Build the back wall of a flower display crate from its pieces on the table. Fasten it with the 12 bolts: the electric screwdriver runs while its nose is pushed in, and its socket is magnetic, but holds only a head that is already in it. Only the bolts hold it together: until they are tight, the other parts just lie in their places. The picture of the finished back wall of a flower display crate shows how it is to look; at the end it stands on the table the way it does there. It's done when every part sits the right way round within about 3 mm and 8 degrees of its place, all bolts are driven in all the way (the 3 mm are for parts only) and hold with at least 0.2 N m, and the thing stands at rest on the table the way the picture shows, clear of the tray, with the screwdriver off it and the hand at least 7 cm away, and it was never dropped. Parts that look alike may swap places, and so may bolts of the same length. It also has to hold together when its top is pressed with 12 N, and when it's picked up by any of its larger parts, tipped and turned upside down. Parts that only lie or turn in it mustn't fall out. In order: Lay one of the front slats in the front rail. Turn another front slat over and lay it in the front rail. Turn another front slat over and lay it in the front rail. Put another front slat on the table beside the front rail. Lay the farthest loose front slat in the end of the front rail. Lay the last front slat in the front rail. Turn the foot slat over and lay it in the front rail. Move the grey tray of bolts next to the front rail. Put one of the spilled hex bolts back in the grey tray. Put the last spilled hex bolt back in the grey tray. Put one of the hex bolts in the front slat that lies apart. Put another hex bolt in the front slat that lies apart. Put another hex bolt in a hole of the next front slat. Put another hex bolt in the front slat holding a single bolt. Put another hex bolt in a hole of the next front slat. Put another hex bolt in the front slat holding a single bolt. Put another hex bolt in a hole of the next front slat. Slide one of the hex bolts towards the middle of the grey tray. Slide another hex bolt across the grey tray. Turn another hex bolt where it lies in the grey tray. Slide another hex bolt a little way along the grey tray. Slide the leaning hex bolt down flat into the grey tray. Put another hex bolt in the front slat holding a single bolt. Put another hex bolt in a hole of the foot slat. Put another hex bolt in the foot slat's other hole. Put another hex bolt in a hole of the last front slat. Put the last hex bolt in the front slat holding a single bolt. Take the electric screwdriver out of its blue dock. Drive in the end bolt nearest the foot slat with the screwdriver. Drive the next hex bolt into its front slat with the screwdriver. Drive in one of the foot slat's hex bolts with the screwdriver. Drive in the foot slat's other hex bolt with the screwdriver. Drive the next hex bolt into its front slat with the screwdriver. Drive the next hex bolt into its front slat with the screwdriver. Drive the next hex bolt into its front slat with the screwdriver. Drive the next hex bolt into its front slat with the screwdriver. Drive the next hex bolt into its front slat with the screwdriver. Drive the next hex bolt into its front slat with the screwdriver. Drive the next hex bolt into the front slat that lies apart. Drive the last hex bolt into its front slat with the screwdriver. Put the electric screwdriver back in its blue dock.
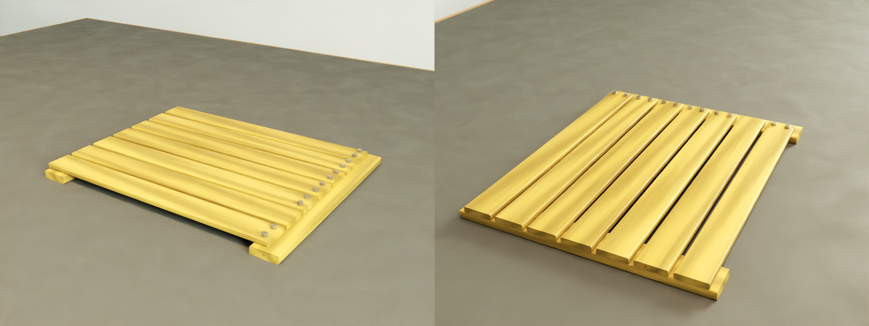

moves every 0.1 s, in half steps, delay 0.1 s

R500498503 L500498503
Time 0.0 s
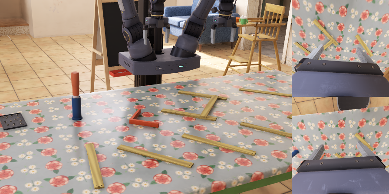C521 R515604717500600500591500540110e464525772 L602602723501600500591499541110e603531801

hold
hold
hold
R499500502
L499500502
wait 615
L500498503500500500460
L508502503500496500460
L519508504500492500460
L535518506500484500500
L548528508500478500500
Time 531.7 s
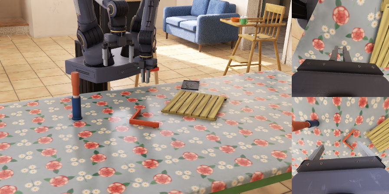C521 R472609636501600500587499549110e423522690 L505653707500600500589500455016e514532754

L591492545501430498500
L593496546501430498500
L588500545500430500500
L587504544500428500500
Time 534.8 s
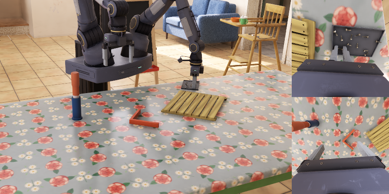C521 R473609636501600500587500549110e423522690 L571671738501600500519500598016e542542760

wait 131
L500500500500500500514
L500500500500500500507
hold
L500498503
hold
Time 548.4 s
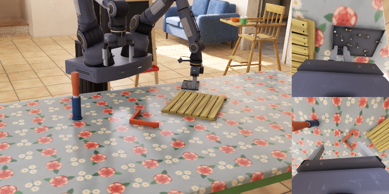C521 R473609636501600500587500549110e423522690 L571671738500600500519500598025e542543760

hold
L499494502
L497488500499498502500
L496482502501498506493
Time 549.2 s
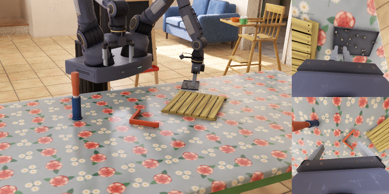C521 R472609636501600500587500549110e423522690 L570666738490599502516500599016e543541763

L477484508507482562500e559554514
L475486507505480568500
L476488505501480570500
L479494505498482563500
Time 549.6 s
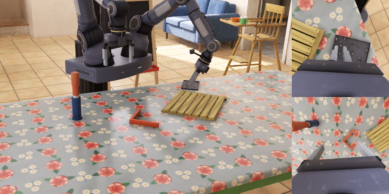C521 R473609636501600500587500549110e423522690 L566663739449586502503499600016e555551767

L485502504498486550500
L489508502497488538500
L494514501498492523500
L496516499499496512500
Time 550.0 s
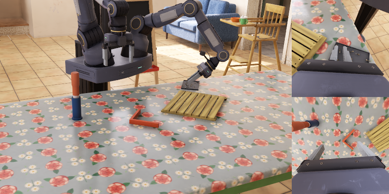C521 R473609636501600500587500549110e423522690 L563663740421562494492499600016e566566771

L497514500
L499508502
L500504503500500500500
hold
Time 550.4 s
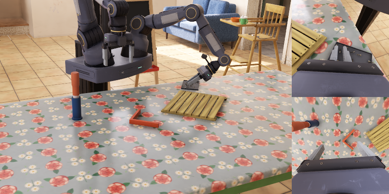C521 R473609636501600500587500549110e423522690 L562665739418557492490499600016e568571771

hold
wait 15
L499498502500500500497
L499500502
L499506502500500500507
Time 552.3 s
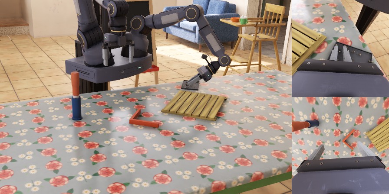C521 R473609636501600500587500549110e423522690 L562666740418557493490499600016e568572771

L499508502
L499508502
L496506502
L496506502
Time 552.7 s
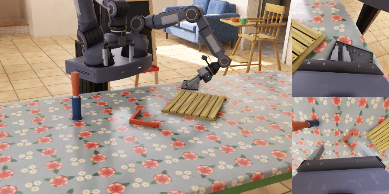C521 R473609636501600500587500549110e423522690 L563667740418557493490499600013e568573771

L497506500
L499506502
L499506502
L499504502
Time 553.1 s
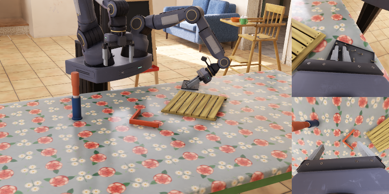C521 R473609636501600500587500549110e423522690 L562669740418557493490499600013e569574770

L499498502
hold
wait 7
L500500500
L500500500498498499487
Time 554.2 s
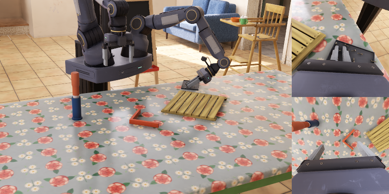C521 R473609636501600500587500549110e423522690 L562669740418557493490499600013e569574770

hold
L499500502
hold
hold
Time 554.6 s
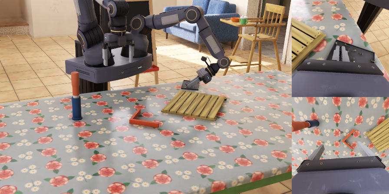C521 R473609636501600500587500549110e423522690 L562669740419557492490500599006e569574771

L499494502
L497488500
L497482500
L499482502
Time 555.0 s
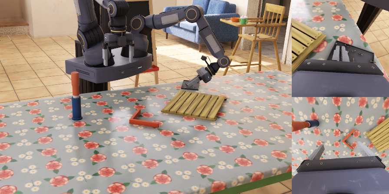C521 R473609636501600500587500549110e423522690 L562667739419558492490500599006e568573771

hold
hold
hold
hold
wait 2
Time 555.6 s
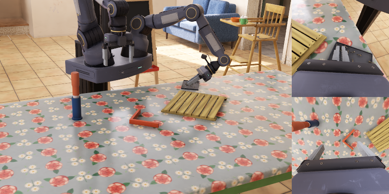C521 R473609636501600500587500549110e423522690 L562666740419557492490500599006e568571771

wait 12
L500492500500500497500
L504486495502500494500
L513478485502500484500
L523474475503500475500
L536472462504500461500
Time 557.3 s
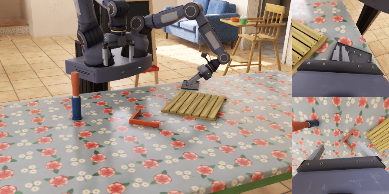C521 R473609636501600500587500549110e423522690 L564663738422562492489500599006e566568771

L547472445505498449500
L557474435506498438500
L564480430507498433500
L570484425508498432500
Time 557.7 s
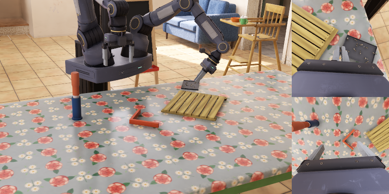C521 R473609636500600500587500549110e423522690 L573658728447585494489499599006e557555765

L576490424509496430500
L576498424508498429500
L574504426508498429500
L566512434507498436500
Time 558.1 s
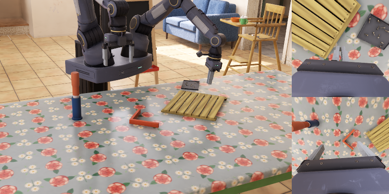C521 R473609636501600500587500549110e423522690 L589656711495600500487499599006e543551752

L558516438508498442500
L544520453507498453500
L530522465505500466500
L516522485503500480500
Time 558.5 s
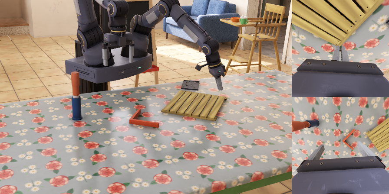C521 R473609636501600500587500549110e423522690 L601659698535594506485500599006e530561737

L507520498
L500516503500500497500
L499512504
hold
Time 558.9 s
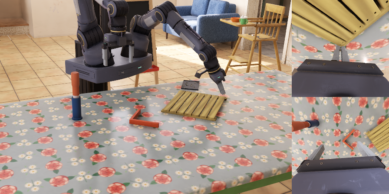C521 R472609636501600500587500549110e423522690 L603663696543590507485500599006e527566733

hold
hold
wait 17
L499500502
L500504500
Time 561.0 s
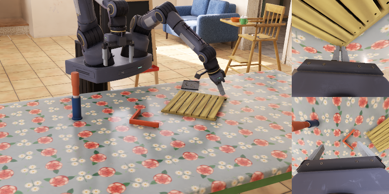C521 R472609636501600500587500549110e423522690 L603664696543590507485500599006e527567733

L500508500
L500508503
L502504501
L502504501
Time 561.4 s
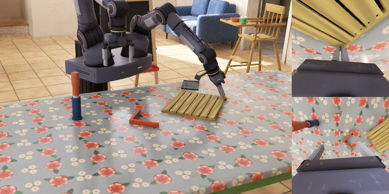C521 R472609636501600500587500549110e423522690 L603666696543590507485500599006e527568732

L502506501
L500506500
L499504502
L500504503
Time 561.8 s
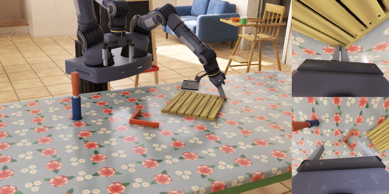C521 R472609636501600500587499549110e423522690 L603667696543590507485500599006e527569732

L500506503
hold
hold
L500500503
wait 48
L500500500500500500514
L500500500500500500506
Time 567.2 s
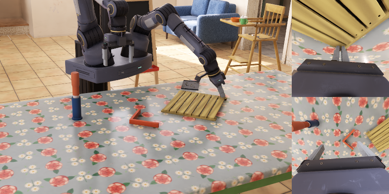C521 R472609636501600500587499549110e423522690 L603667696543590507485500599006e527569732

hold
hold
hold
hold
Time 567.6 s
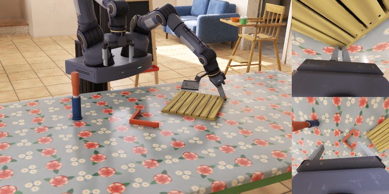C521 R472609636501600500587500549110e423522690 L603667695543590507485500599012e527569732

hold
L499494502
L496488502
L492476504
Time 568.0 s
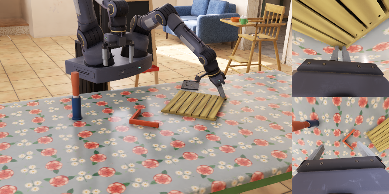C521 R473609636501600500587500549110e423522690 L603666695543590507485500599012e527569732

L488466506499500502504
L481458516497502510500
L472460529496504522500
L461464546497508535500
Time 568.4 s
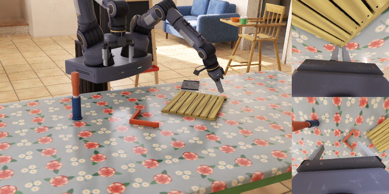C521 R472609636501600500587499549110e423522690 L600659697539592505486500599013e526563734

L451470561496510546500
L444476573497512558500
L438484581497514565500
L437492583498514568500
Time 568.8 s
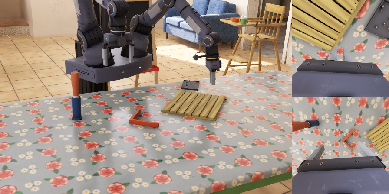C521 R472609636501600500587499549110e423522690 L589654710505600501494499600016e537549749

L437496585498514570500
L435504589501514570500
L435512592502514568500
L437520593505516568500
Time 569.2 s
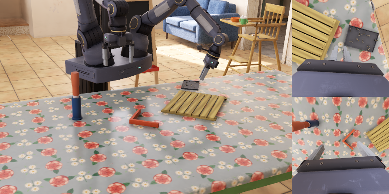C521 R473609636501600500587499549110e423522690 L576654727458591502504499600016e551550763

L447526590505514564500
L458530574507512552500
L465532554506508542500
L474530533504506528500
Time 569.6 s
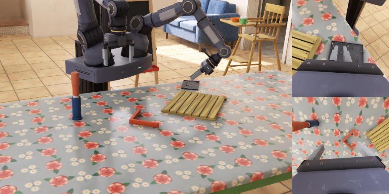C521 R473609636501600500587500549110e423522690 L566659744426566511514500599016e563563769

L482528521503504517500
L490520510
L495514504
L499506502
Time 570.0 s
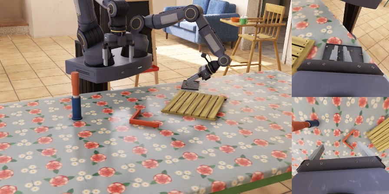C521 R473609636501600500587500549110e423522690 L563665747419558514516500599016e567572768

L499502502
hold
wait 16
L499500502500500500497
L499502502500500500507
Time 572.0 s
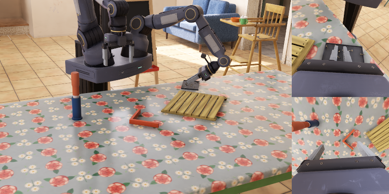C521 R473609636501600500587500549110e423522690 L563665747420558514516499599016e567572768

L497504500500502500500
L498508499500504500500
L498510499500506500500
L497510500
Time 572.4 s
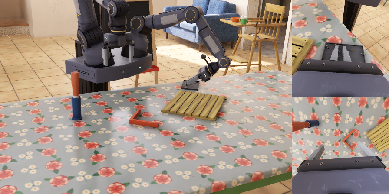C521 R473609636501600500587500549110e423522690 L563667747420558515518499598013e567573768

L496508502500502500500
L496508502
hold
L499502502
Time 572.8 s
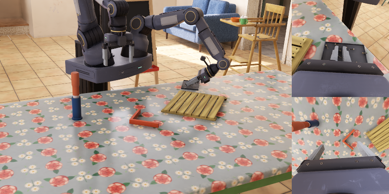C521 R473609636501600500587500549110e423522690 L562669747420557517520499598013e567575767

L499500502500500500487
hold
hold
hold
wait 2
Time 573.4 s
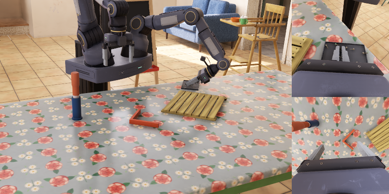C521 R473609636501600500587500549110e423522690 L562669747420557517520499598006e567576767

hold
L499494502
L499488502
L500482500
L500480500
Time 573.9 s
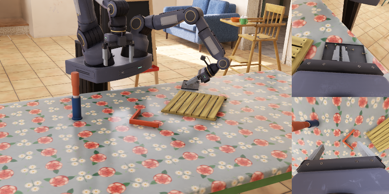C521 R473609636501600500587500549110e423522690 L562667747420558517520499598006e567575767

L499484502
hold
hold
hold
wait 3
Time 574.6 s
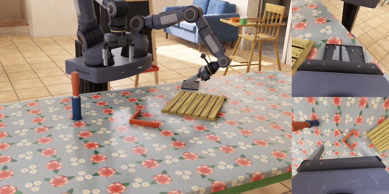C521 R473609636501600500587500549110e423522690 L562665747420557517520499598006e567573767

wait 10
L500496500
L500492497498500499500
L504486491498498493500
L513478479496496482500
L526472465495492469500
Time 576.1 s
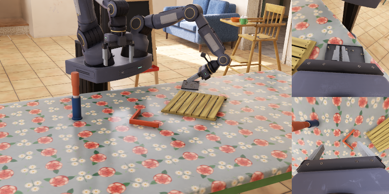C521 R473609636501600500587500549110e423522690 L563663745422560515519499598006e566571767

L540470445493488455500
L549474429493486445500e453434480
L554476420493484438500
L556478417492484432500
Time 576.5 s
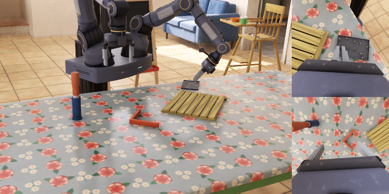C521 R473609636500600500587500549110e423522690 L572658733445584506510499599006e559558766

L558488421495484432500
L563494417496484430500
L566502417499484430500
L566508420502484430500
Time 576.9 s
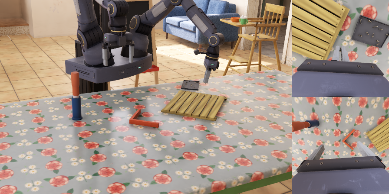C521 R473609636500600500587500549110e423522690 L585656715491600500498500600006e546549758

L559516429502486437500
L551522438503488442500
L540524452503490455500
L526524467502494470500
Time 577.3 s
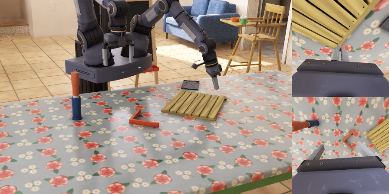C521 R473609636501600500587500549110e423522690 L596659701533594503488501599006e530555741

L515524483503496482500
L505520494
L501514498500500497500
L500508503
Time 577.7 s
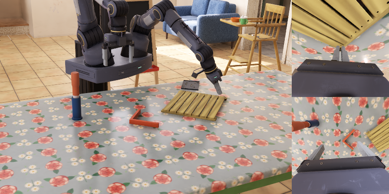C521 R473609636501600500587500549110e423522690 L599664697543590506486501599006e524564733

hold
hold
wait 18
L499502502
L499504502
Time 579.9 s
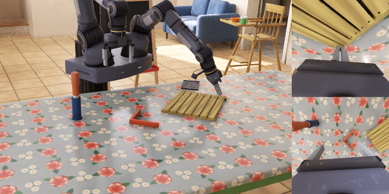C521 R472609636501600500587500549110e423522690 L599664697543590505486501599006e524564733

L500506503
L500506503
L500506503
L498506503
